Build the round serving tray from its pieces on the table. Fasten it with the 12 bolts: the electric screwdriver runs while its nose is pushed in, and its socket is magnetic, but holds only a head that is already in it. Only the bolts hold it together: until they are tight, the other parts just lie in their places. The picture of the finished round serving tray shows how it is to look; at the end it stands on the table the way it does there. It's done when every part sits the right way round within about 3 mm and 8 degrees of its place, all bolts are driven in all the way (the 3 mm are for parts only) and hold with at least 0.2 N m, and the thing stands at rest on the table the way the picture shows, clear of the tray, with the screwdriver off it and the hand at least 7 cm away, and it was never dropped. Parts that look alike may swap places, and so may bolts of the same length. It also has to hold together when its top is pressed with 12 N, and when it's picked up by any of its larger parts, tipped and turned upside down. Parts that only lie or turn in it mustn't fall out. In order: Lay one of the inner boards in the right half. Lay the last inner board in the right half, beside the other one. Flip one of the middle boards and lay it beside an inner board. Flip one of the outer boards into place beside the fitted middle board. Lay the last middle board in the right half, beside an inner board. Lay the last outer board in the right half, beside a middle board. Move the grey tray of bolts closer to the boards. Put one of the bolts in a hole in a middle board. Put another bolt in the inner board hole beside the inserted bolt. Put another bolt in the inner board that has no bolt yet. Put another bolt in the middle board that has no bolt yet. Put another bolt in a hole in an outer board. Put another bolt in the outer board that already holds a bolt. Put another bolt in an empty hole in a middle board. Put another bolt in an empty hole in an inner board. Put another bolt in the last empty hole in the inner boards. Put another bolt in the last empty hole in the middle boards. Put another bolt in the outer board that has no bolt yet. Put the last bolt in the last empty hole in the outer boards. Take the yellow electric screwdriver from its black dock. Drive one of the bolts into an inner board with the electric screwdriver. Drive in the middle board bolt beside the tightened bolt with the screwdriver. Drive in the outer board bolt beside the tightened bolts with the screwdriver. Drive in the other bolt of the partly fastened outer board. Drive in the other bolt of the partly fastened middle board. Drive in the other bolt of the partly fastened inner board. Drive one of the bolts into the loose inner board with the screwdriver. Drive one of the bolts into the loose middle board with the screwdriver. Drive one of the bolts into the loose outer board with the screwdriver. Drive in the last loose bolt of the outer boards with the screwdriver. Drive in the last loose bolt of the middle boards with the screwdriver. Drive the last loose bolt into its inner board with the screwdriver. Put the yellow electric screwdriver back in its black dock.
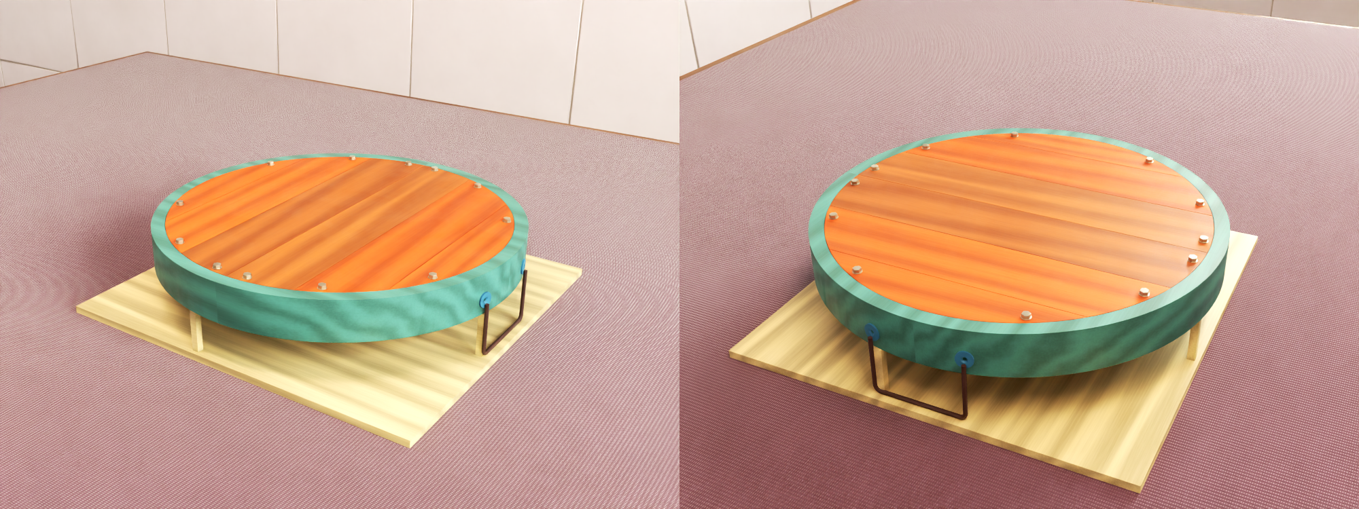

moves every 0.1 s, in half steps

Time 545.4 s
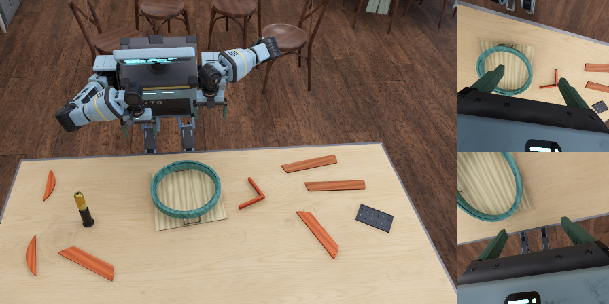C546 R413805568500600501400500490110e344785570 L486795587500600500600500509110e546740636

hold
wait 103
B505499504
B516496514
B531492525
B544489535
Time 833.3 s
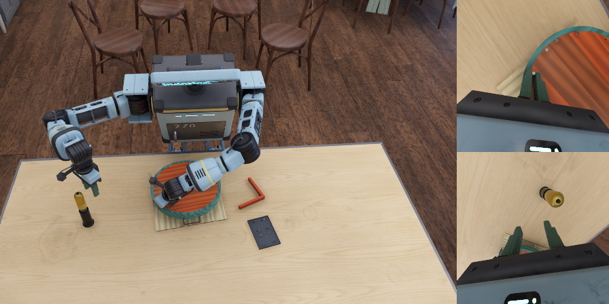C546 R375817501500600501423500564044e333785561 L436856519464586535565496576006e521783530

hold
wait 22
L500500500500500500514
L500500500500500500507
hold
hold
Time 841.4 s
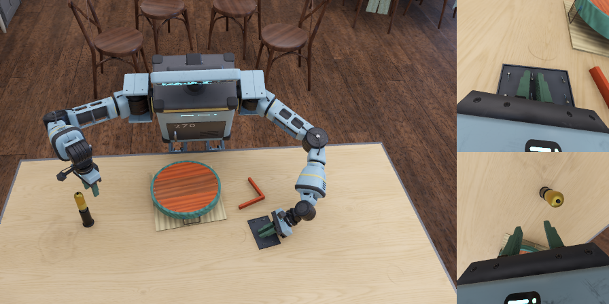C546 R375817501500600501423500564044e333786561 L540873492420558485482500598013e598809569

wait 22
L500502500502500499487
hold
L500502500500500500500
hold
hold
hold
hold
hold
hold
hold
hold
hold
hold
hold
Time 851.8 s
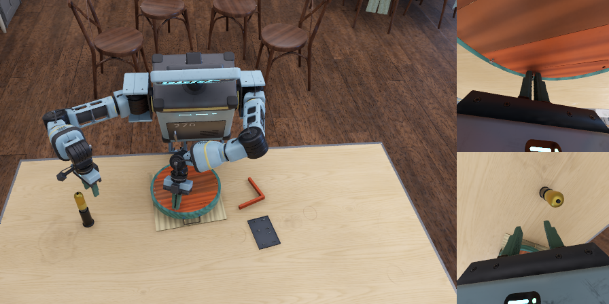C546 R375817501500600501423500564044e333785561 L452855510489590457596499473006e529776530

L503500495
L505500495
L505500496
L504500499
L500500500
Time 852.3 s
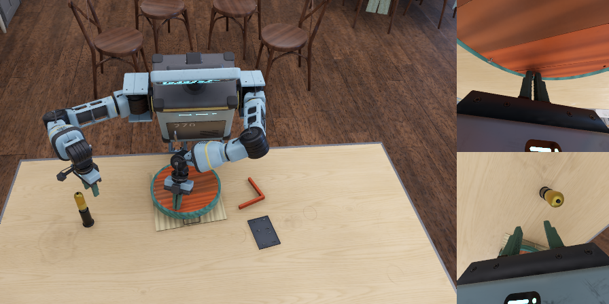C546 R375817501500600501423500564044e333785561 L453855510489590457596499473006e530776530

L498500499
hold
L499502498
hold
L499502498
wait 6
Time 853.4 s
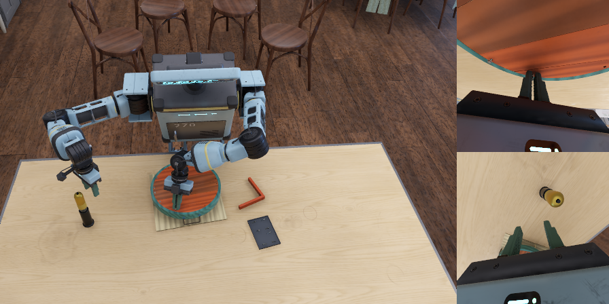C546 R375817501500600501423500564044e333785561 L452855510489590457596499473006e529776530

hold
hold
hold
hold
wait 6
L499500498500500500515
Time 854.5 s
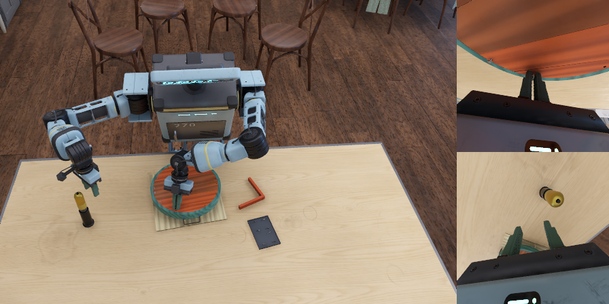C546 R375817501500600501423500564044e333785561 L452855510489590457596499473006e529776530

L499500498500500500505
hold
hold
hold
L502488499501498504500
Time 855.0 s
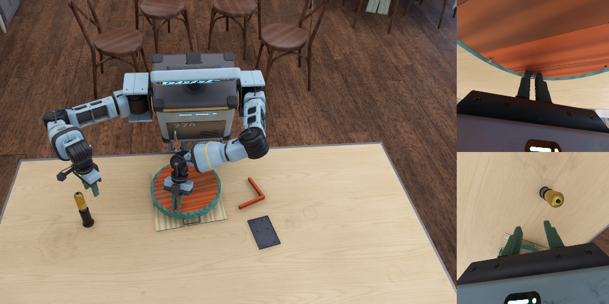C546 R375817501500600501423500564044e333785561 L452855510489590457596499473011e529776530

L504472499502494508500
L510470499502486514500e525486501
Re500500500 L515480502504478520500
L520486503507474523500
L521486500507474525500
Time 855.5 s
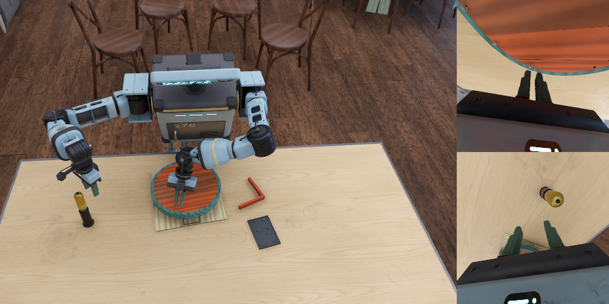C546 R375816501500600500423500564044e333784561 L455849510482589457598514488011e538774531

L526496503509474524500
L529492500509474524500
L533494499509476524500
L533494499509476524500
L537496500509476524500
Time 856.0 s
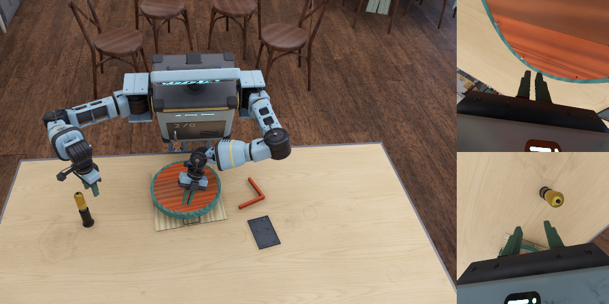C546 R375817501500600501423500564044e333785561 L464847510471587460592537514011e554780533

L539496499511474524500
L542496501513476525500
L542496502513476525500
L546498501513476523500e565516531
L548500501515476523500
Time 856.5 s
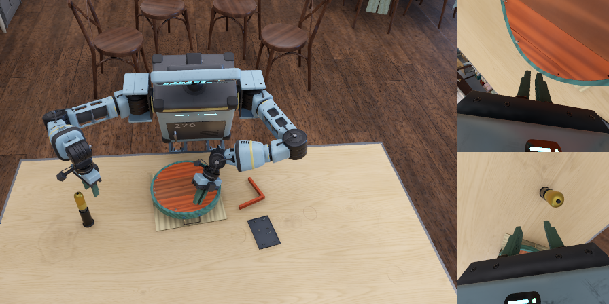C546 R375817501500600501423500564044e333785561 L475846511461584461575553539011e572786540

L548498501515476523500
L550498500515478523500
L552500500517478522500
L553500497517478524500e556510551
L554502499517478524500
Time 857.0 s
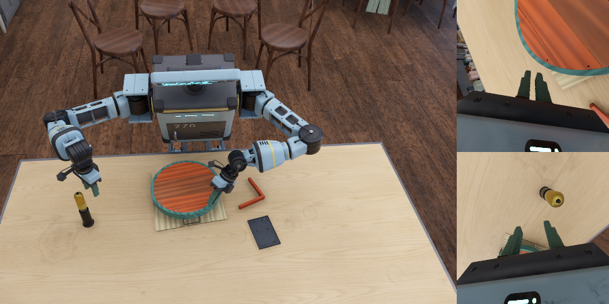C546 R375817501500600501423500564044e333785561 L489846511451579464551560562011e589791553

L556502501519478522500
L556502501519478522500
L556504501519478522500
L556504501521480521500
L557504502521480521500e534496555
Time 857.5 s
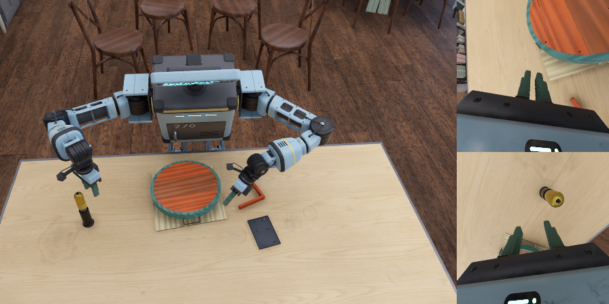C546 R375817501500600501423500564044e333785561 L505847511442574467524554581011e602793569

L559504502521480523500
L558504500523482523500
L558508498523482521500
L554508499523482521500
L554508499524482520500
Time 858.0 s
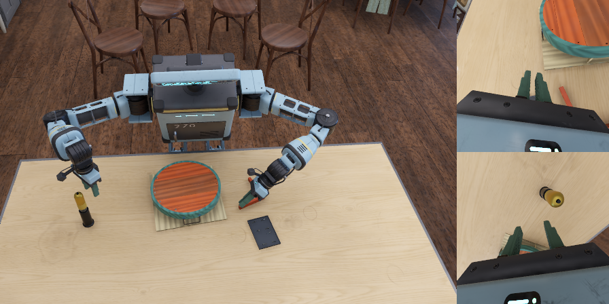C546 R375817501500600501423500564044e333785561 L521848511433568471498538593011e609794582

L552508500524482520500
L551512502524482520500
L551514502526484519500
L550518500526484519500
L549524498524484518500
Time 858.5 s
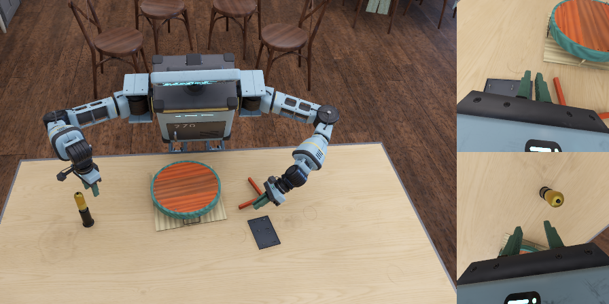C546 R375817501500600501423500564044e333785561 L535852511425561475477512597011e611796590

L546536499518490513500
L540548501512494507500
L530556502e496512495
L520556503501500502500
L509550504
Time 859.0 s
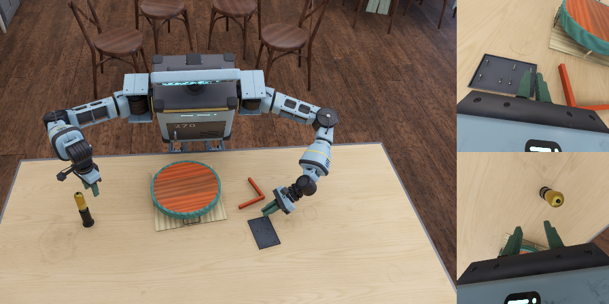C546 R375817501500600501423500564044e333785561 L544864512422557476471500596011e611800591

L502544501
L502532499
L502522499
L501512498
L501504496
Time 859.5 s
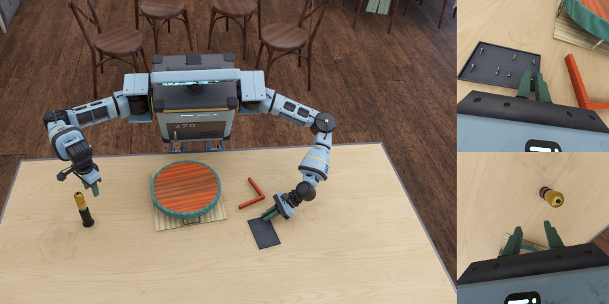C546 R375817501500600501423500564044e333785561 L545872512422557476471500596011e609804589

L503500495
L504500493
hold
L499502498
L498506501
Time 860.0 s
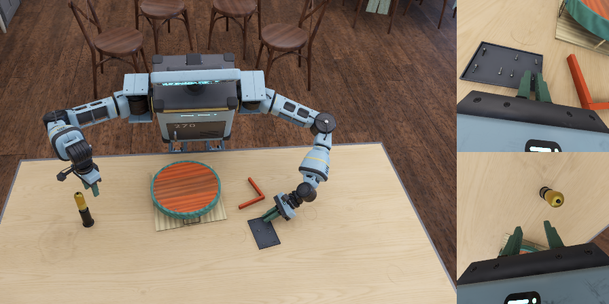C546 R375817501500600501423500564044e333785561 L546872510422557476471500596011e609804588

L498506501
L498504501
hold
hold
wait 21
L500502500502500499489
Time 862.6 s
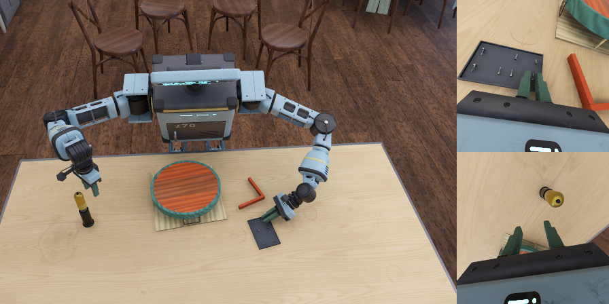C546 R375817501500600501423500564044e333785561 L545873510422557476471500596011e609805588

hold
hold
hold
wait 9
L499496502
L499472502
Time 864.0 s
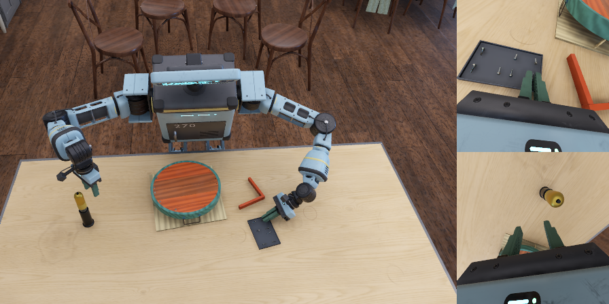C546 R375817501500600501423500564044e333785561 L545872511422558477471500596006e609804588

L496444499497500497500
L492430500492502486500
L488428501487506477500
L482442501484508471500
L475458501484510471500e503468497
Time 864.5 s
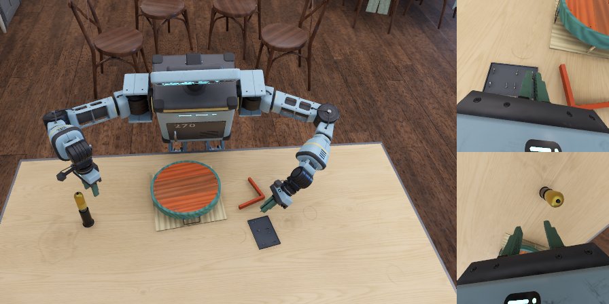C546 R375817501500600501423500564044e333785561 L542855511432569473477515596006e612796592

L469468501483510470500
L463474502485512469500
L458480506487512468500
L454482507489512468500
L449486504489512468500
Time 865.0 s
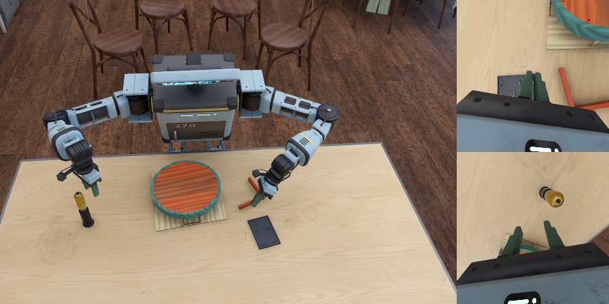C546 R375817501500600501423500564044e333785561 L531849512452582470495532595006e610790585

L449488502488514466500
L447490505489514468500
L444490508491514467500e460482426
L442492508493514467500
L441494506494516466500
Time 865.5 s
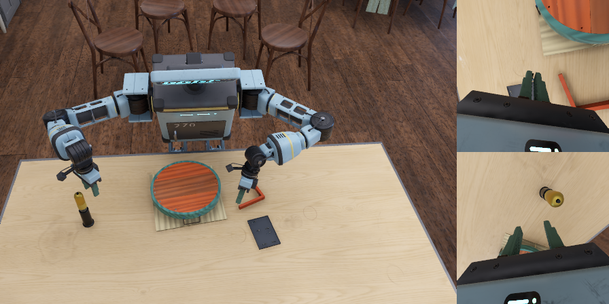C546 R375817501500600501423500564044e333785561 L515846514475591467519538590006e600786566

L443498506497516468500
L443496504497516468500e422474416
L441498504497516468500
L440498507499516467500
L442500508501516466500
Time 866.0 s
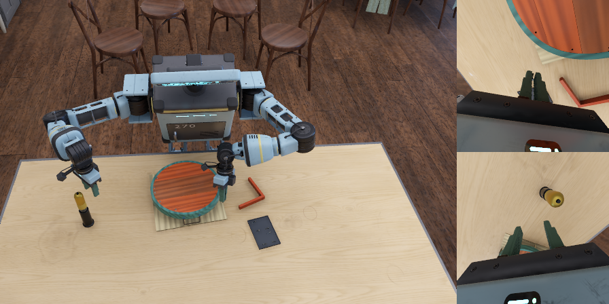C546 R375817501500600501423500564044e333786561 L499846515499594467544530584006e578780544

L446504507501516466500
L448506507503516468500e396478455
L450506506504516470500
L455504504504516472500
L466508504505512474500
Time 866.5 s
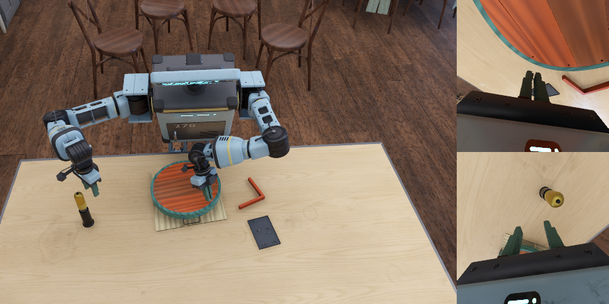C546 R375817501500600501423500564044e333785561 L486847517522592468563511577006e550776532

L474508503504510478500
L478512502503510482500
L482520503503506489500
L488526501503502495500
L494524500
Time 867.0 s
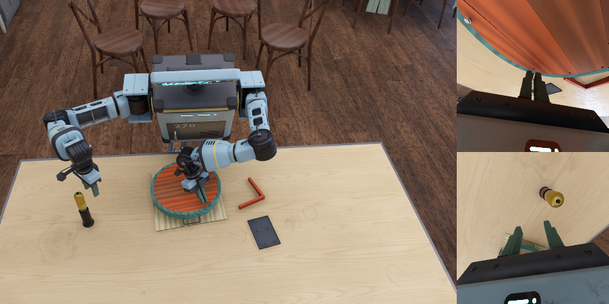C546 R375817501500600501423500564044e333785561 L481852517532590469568501574006e538778530

L498520501
hold
L500502500
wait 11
L500502500
hold
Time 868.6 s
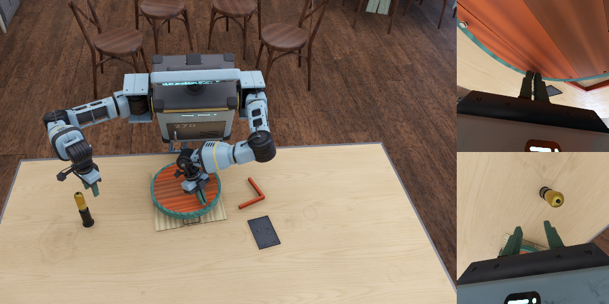C546 R375817501500600501423500564044e333785561 L481854517531590469568501574006e537780530

L502502501
L502504501
L501504502
hold
L497504503
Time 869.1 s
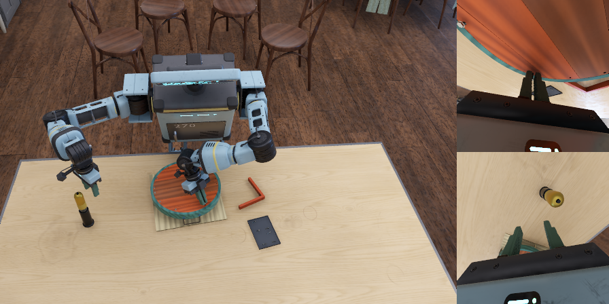C546 R375817501500600501423500564044e333785561 L481854517532590469568501574006e537780530

L494502502
hold
L498500499
L499500496
L501500496
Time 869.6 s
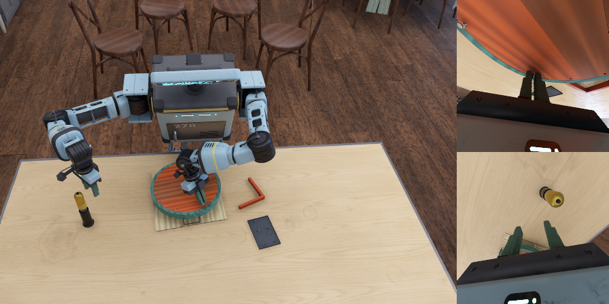C546 R375817501500600501423500564044e333785561 L481855517531590470568501573006e536781530

L503500497
L504500499
L504500501e500492500
L505500503
L501500504
